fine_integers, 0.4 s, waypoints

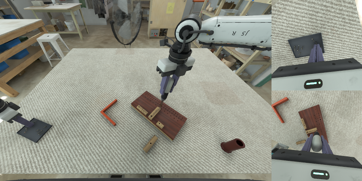R 460 -147 210, 0 1 -100, 34 -94 -1, 34. L 373 608 16, 0 0 -100, 38 92 0, 2. Base. Head 0 48. Camera 149 0 555, 67 0 -74, 0 -100 0
45977,-14675,20957,-30874,-5477,54,3444,37317,60770,1554,-6115,-30796,6,157,0,0,0,4,8373

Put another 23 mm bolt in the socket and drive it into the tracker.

45943,-14673,21097,-30874,-5476,47,46,37224,60857,1557,-6131,-30807,25,1657,2,0,0,3,8379
